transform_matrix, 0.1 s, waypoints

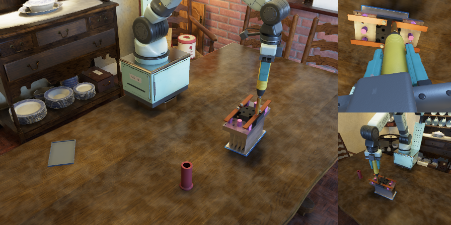R 534 1 329, -1 -1 -100, 45 -89 0, 36. Camera 1024 -1010 877, -57 61 -55, 73 68 0
matrix: 0.893 0.450 -0.008 0.534 0.450 -0.893 -0.006 0.001 -0.010 0.001 -1.000 0.329; gripper: 0.036

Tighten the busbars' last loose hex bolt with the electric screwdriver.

matrix: 0.893 0.451 -0.004 0.534 0.451 -0.893 -0.003 0.001 -0.004 0.001 -1.000 0.327; gripper: 0.026
